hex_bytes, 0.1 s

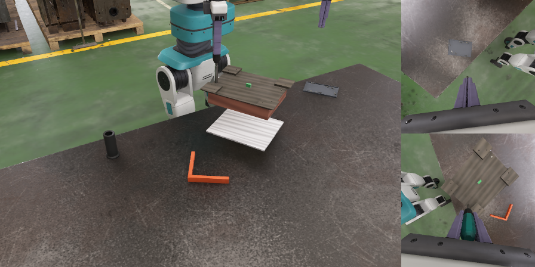R 53 483 1151, 0 100 -1, 6 -1 -100, 27. L 539 540 1556, 0 100 1, -99 0 16, 2. Base. Camera 802, 0 59 81, 100 0 0

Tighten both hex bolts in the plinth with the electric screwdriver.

8008017F3800800800DDE800800800800800800FFC800800800
